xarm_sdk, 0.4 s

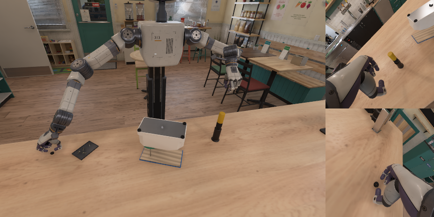R 471 -698 11, 0 -1 -100, 1 -100 1, 17, tips 17 24 106, 17 69 108, 7 43 74, -10 40 66, -21 39 60. L 470 299 272, 1 0 -100, -98 18 -1, 18, tips 17 -24 107, 17 -70 108, 6 -43 74, -10 -40 66, -21 -39 59. Base. Camera 1192 -284 687, -81 22 -55, 25 97 2
right.set_servo_cartesian([471.3, -697.7, 10.8, 179.5, 0.1, 0.5])
right.set_gripper_position(152)
right.move_thumb(16.7, 24.2, 106.0)
right.move_index(17.1, 69.3, 107.5)
right.move_middle(6.6, 43.5, 73.9)
right.move_ring(-10.1, 39.9, 66.3)
right.move_little(-21.3, 39.0, 59.6)
left.set_servo_cartesian([470.1, 299.1, 271.9, -179.6, 0.2, -100.3])
left.set_gripper_position(155)
left.move_thumb(16.7, -24.0, 106.6)
left.move_index(17.4, -69.7, 107.6)
left.move_middle(5.8, -43.4, 74.2)
left.move_ring(-10.1, -40.2, 66.0)
left.move_little(-21.2, -39.1, 59.4)
base.move(0.0, 0.0, 0.0)

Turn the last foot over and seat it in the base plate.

right.set_servo_cartesian([474.5, -697.0, 0.7, 179.4, 0.1, 0.5])
right.set_gripper_position(151)
right.move_thumb(16.6, 24.2, 106.0)
right.move_index(17.1, 69.1, 107.5)
right.move_middle(6.6, 43.4, 73.6)
right.move_ring(-10.1, 39.9, 66.4)
right.move_little(-21.2, 39.0, 59.7)
left.set_servo_cartesian([470.1, 299.1, 272.0, -179.6, 0.2, -100.3])
left.set_gripper_position(157)
left.move_thumb(16.9, -23.8, 106.6)
left.move_index(17.4, -69.9, 107.6)
left.move_ring(-10.2, -40.4, 65.5)
left.move_little(-20.7, -38.7, 58.6)
